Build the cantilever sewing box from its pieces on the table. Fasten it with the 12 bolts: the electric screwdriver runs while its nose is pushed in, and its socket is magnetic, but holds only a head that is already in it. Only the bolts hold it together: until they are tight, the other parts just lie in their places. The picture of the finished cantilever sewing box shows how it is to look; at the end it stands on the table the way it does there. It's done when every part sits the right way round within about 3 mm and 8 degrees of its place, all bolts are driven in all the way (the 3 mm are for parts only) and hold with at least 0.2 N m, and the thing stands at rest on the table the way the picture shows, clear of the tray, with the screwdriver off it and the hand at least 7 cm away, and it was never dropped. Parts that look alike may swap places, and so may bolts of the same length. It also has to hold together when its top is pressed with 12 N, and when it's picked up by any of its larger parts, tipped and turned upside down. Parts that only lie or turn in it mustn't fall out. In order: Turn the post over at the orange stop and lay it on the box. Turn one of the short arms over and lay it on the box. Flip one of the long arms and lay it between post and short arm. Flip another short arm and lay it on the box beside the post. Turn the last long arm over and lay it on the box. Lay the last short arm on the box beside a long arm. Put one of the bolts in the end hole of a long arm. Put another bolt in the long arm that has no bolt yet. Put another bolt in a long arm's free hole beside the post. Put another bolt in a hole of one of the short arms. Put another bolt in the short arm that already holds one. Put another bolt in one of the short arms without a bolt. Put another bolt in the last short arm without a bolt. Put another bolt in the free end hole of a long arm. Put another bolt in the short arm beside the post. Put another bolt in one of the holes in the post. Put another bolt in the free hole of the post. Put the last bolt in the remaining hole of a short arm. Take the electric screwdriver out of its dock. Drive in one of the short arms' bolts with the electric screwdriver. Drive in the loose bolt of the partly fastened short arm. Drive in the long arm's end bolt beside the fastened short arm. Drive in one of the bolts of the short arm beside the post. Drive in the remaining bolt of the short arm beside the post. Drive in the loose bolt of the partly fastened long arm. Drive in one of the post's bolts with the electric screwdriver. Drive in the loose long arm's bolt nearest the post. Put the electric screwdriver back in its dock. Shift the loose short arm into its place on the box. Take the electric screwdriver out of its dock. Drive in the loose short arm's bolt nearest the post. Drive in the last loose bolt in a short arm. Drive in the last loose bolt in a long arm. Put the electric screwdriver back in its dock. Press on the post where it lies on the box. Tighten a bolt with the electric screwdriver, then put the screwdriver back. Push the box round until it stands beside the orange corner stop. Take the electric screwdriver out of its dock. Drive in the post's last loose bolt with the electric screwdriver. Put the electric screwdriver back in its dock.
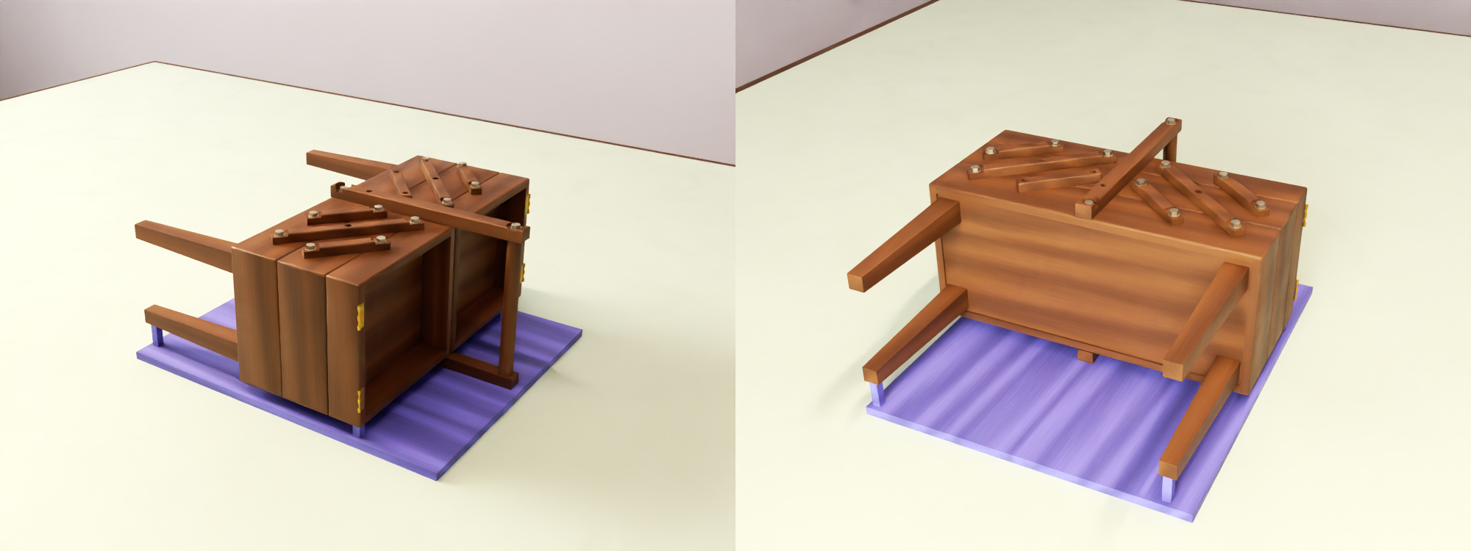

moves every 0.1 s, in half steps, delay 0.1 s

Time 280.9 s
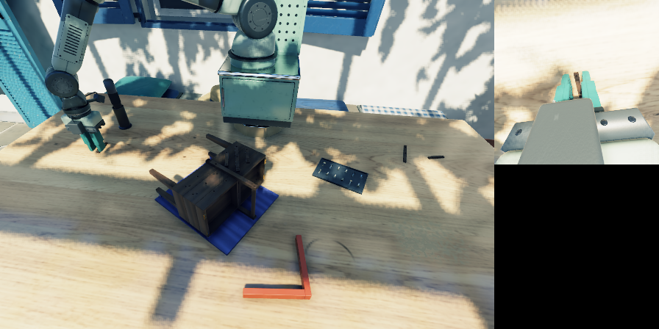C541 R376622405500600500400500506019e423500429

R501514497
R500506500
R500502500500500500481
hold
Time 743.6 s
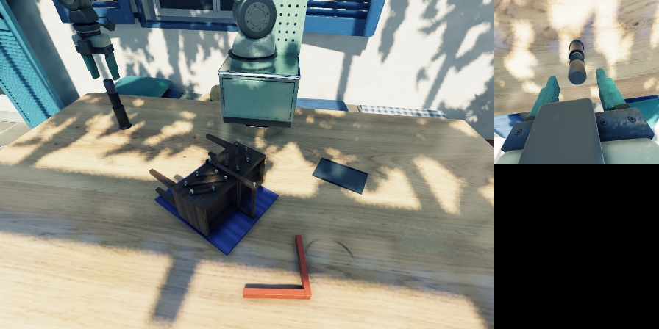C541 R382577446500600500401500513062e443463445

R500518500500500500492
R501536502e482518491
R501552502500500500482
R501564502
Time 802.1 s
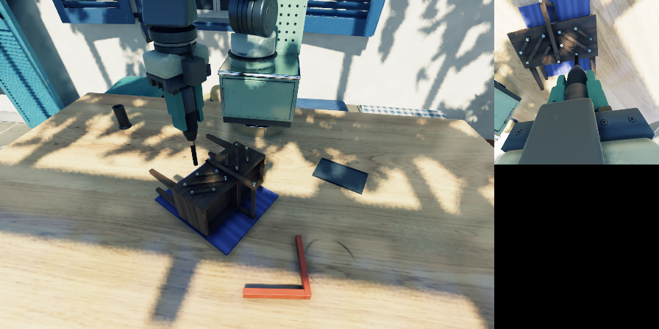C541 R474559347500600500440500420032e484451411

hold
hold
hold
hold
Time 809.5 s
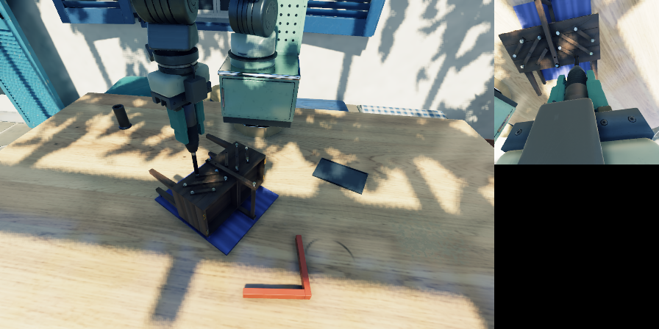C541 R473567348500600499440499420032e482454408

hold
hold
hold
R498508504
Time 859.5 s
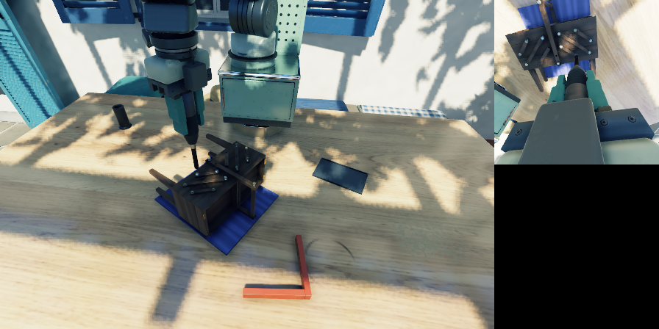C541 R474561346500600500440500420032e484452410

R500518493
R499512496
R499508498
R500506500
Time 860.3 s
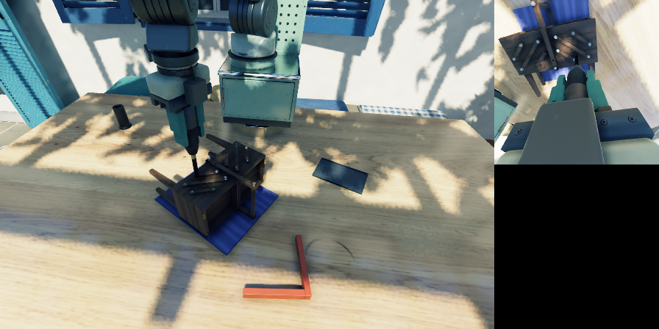C541 R474566345500600500440500420032e483455406

R499498503
hold
R499498503
R499498503
hold
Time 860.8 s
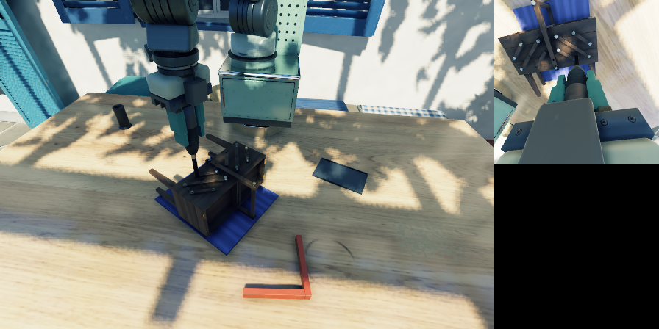C541 R474566345500600500440499420032e483455407

R499498503
hold
R498498501
hold
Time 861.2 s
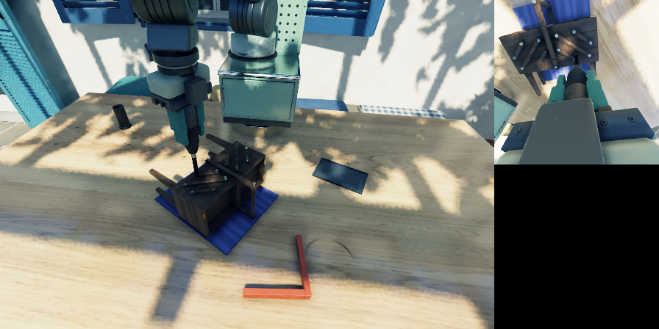C541 R474566346500600500440500420032e483455407

hold
hold
hold
hold
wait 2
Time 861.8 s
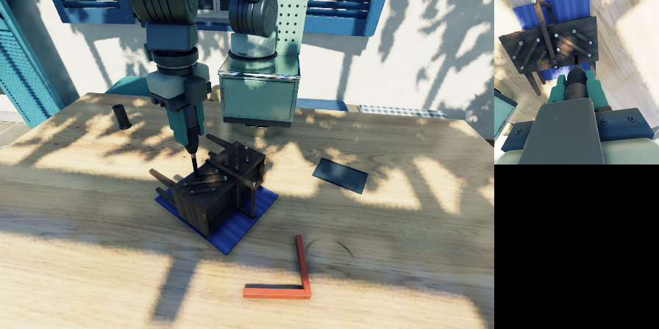C541 R473566346500600500440500420032e483455407

hold
hold
hold
hold
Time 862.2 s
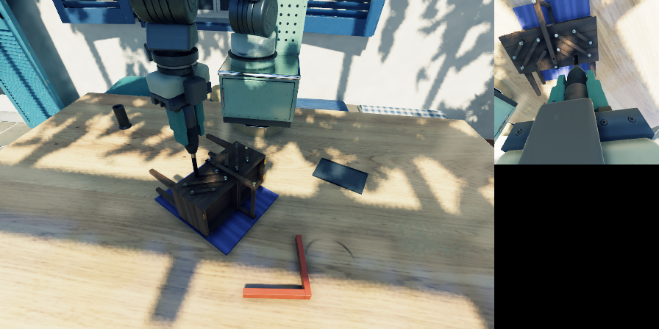C541 R473566346500600500440500420032e483455407

hold
hold
hold
hold
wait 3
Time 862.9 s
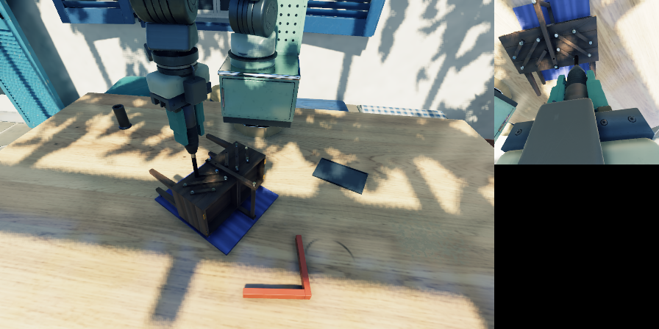C541 R473566346500600500440500420032e483455407

hold
hold
hold
hold
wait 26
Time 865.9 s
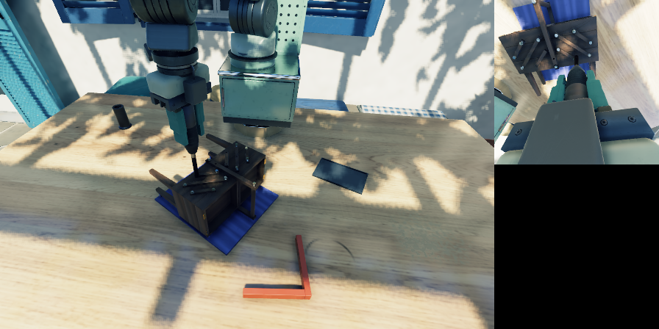C541 R473566346500600500440500420032e483455407

hold
hold
hold
hold
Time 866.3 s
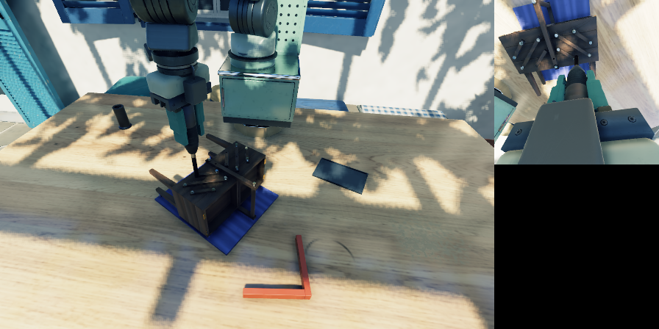C541 R473566346500600500440500420032e483455407

hold
hold
hold
hold
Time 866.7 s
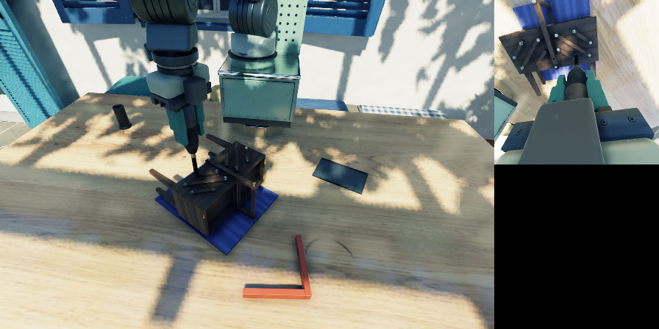C541 R473566346500600500440500420032e483455407

hold
hold
hold
hold
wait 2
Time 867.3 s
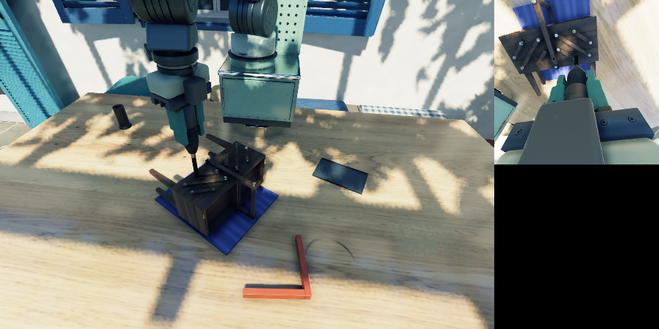C541 R473566346500600500440500420032e483455407

hold
hold
hold
hold
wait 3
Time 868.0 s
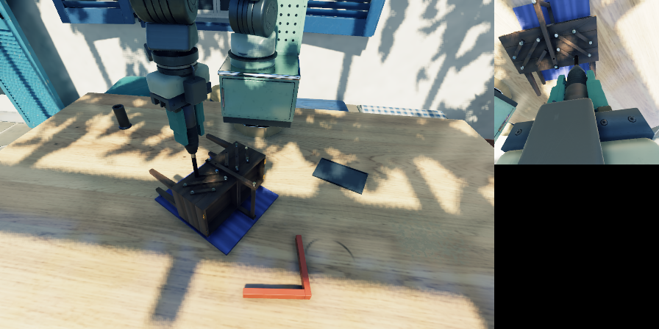C541 R473566346500600500440500420032e483455407

hold
hold
hold
hold
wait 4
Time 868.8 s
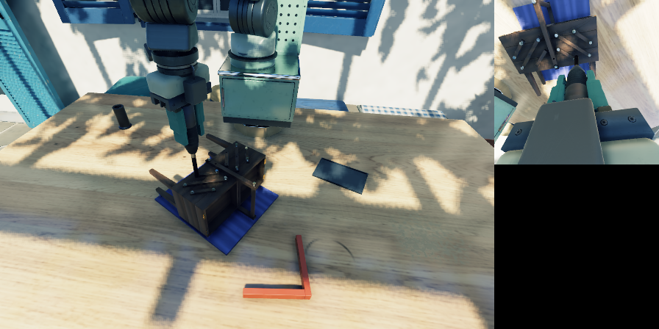C541 R473566346500600500440500420032e483455407

hold
hold
hold
hold
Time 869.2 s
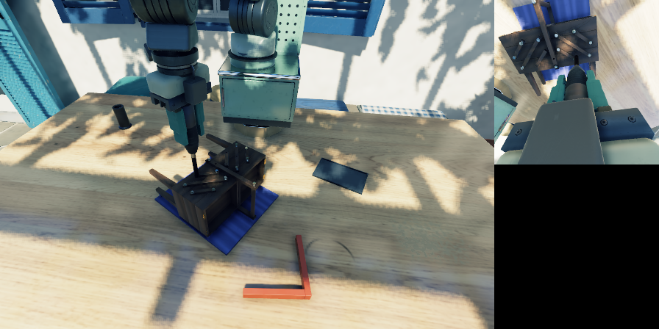C541 R473566346500600500440500420032e483455407

hold
hold
hold
hold
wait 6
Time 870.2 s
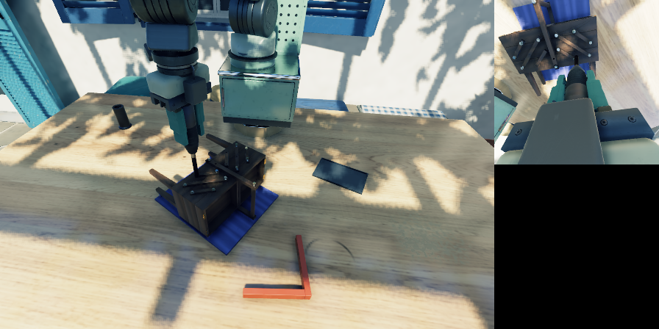C541 R473566346500600500440500420032e483455407

hold
hold
hold
hold
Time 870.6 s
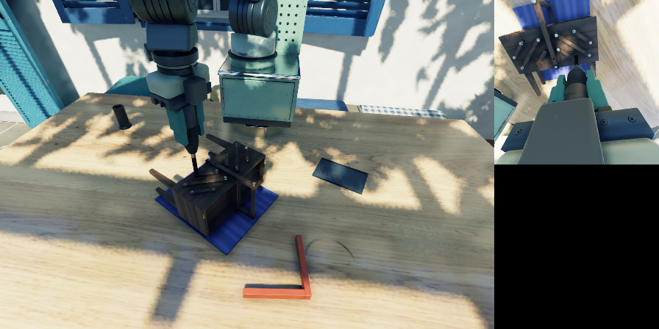C541 R473566346500600500440500420032e483455407

hold
hold
hold
hold
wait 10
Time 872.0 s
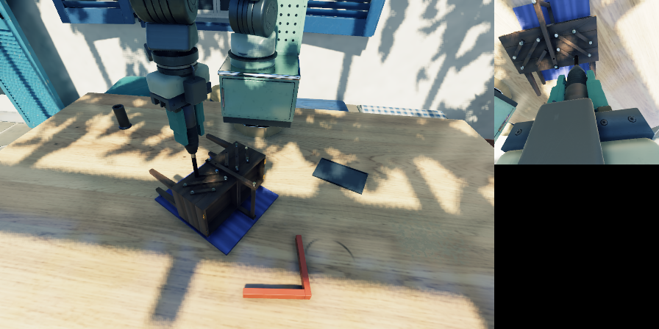C541 R473566346500600500440500420032e483455407

hold
hold
hold
hold
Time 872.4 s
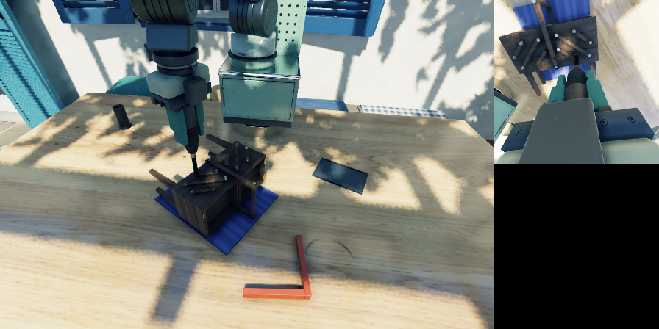C541 R473566346500600500440500420032e483455407

hold
hold
hold
hold
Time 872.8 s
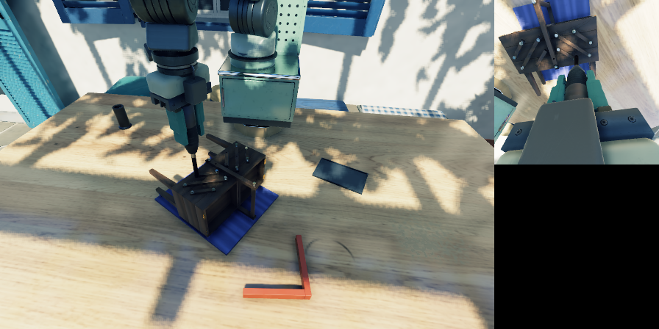C541 R473566346500600500440500420032e483455407

hold
hold
hold
hold
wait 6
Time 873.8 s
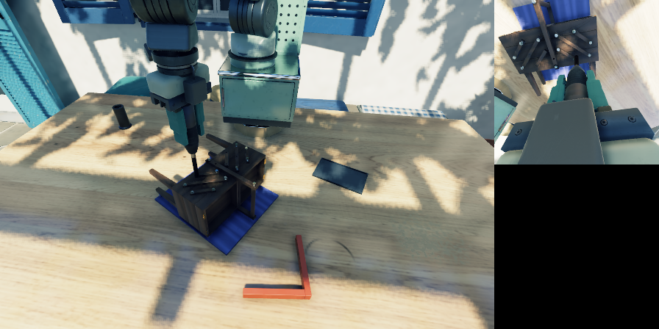C541 R473566346500600500440500420032e483455407

hold
hold
R500496500
R500494500
R502488499
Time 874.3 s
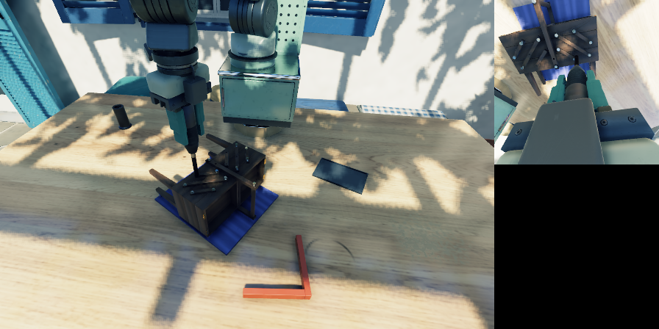C541 R473566346500600500440500420032e483454407

R503482501
R502472503
R500468507
R500472507
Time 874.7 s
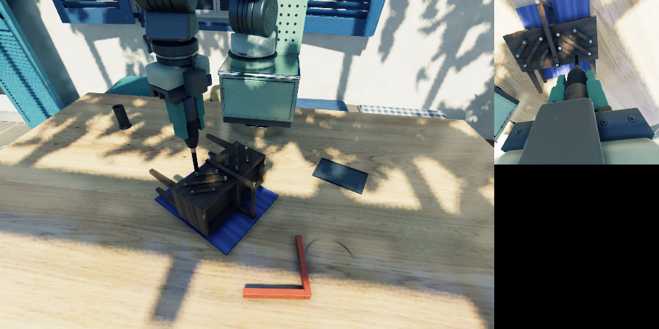C541 R474562346499600500440500420032e484453409

R502482506
hold
hold
hold
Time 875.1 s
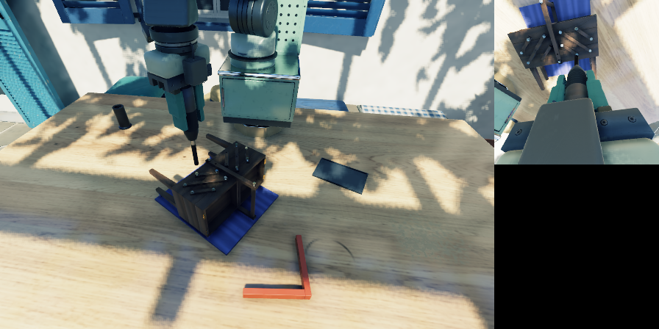C541 R474559347500600500440500420032e485451412

hold
hold
hold
hold
